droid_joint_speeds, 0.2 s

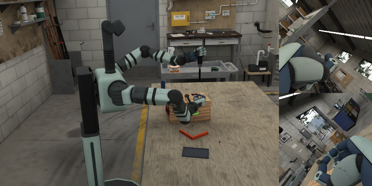R joints 96 34 34 94 -60 21 5, 606 -71 237, 27 95 16, 96 -27 0, 0, tips 15 33 89, 16 44 91, 6 38 52, -8 36 47. L joints 119 13 51 74 -41 14 33, 605 -113 536, -11 -95 31, -97 4 -23, 0, tips 33 -54 86, 17 -30 64, 5 -28 61, -8 -26 55. Torso joints 691. Base. Camera -135 -1635 892, 20 92 -34, 97 -23 -5

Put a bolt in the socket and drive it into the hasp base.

[-0.10, -0.11, 0.08, -0.18, -0.04, -0.03, 0.09, 1.00, 0.000, 0.000, 0.000, 0.000, 0.000, 0.000, 0.000, 0.000, 0.000, 0.000, 0.000, 0.000, 0.00, 0.00, 0.00, 0.00, 0.00, 0.00, 0.00, 1.00, 0.000, 0.000, 0.000, 0.000, 0.000, 0.000, 0.000, 0.000, 0.000, 0.000, 0.000, 0.000, 0.000, 0.000, 0.000, 0.00]
